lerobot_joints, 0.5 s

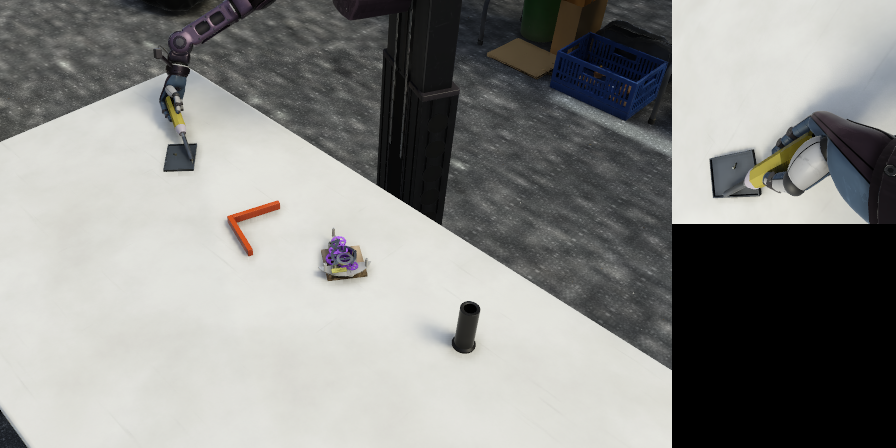R joints 33 33 -44 52 89 -49 56, 534 -178 47, 1 92 -39, 51 -35 -79, 21, tips 14 13 104, 20 46 105, 5 48 105, -9 36 48, -18 35 42. Torso joints 770. Base. Camera 694 1565 1164, -25 -70 -66, -94 34 1
{"j1.pos": 33.2, "j2.pos": 33.2, "j3.pos": -44.3, "j4.pos": 51.6, "j5.pos": 89.2, "j6.pos": -49.2, "j7.pos": 56.5, "grip.pos": 26, "thumb_x.pos": 14.3, "thumb_y.pos": 13.2, "thumb_z.pos": 104.0, "index_x.pos": 20.1, "index_y.pos": 45.8, "index_z.pos": 105.4, "middle_x.pos": 5.1, "middle_y.pos": 47.6, "middle_z.pos": 105.3, "ring_x.pos": -8.6, "ring_y.pos": 36.3, "ring_z.pos": 47.5, "little_x.pos": -18.1, "little_y.pos": 35.1, "little_z.pos": 42.4, "t1.pos": 769.6, "forward.pos": 0.0, "left.pos": 0.0, "turn_left.pos": 0.0}

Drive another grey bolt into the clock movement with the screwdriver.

{"j1.pos": 33.8, "j2.pos": 32.4, "j3.pos": -45.2, "j4.pos": 52.0, "j5.pos": 87.5, "j6.pos": -48.9, "j7.pos": 58.3, "grip.pos": 7, "thumb_x.pos": 8.0, "thumb_y.pos": 24.3, "thumb_z.pos": 102.1, "index_x.pos": 19.6, "index_y.pos": 42.4, "index_z.pos": 104.1, "middle_x.pos": 4.5, "middle_y.pos": 38.3, "middle_z.pos": 100.3, "ring_x.pos": -8.4, "ring_y.pos": 36.1, "ring_z.pos": 47.1, "little_x.pos": -17.7, "little_y.pos": 34.4, "little_z.pos": 43.2, "t1.pos": 769.6, "forward.pos": -0.1, "left.pos": 0.2, "turn_left.pos": 0.0}
